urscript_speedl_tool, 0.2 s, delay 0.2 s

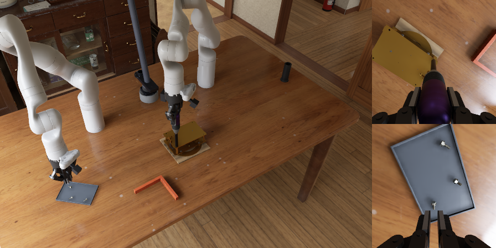R -477 1120 865, 0 100 0, -50 0 -87, 9. L -43 949 1036, 0 100 0, -37 0 -93, 34. Camera 1194, 0 69 72, 100 0 0

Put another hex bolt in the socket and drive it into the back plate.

speedl(in_tool([0.000, 0.000, 0.000, 0.00, 0.00, 0.00]), a=5) # right
rq_move(226) # right
speedl(in_tool([0.000, 0.000, 0.004, 0.00, 0.00, 0.00]), a=5) # left
rq_move(255) # left
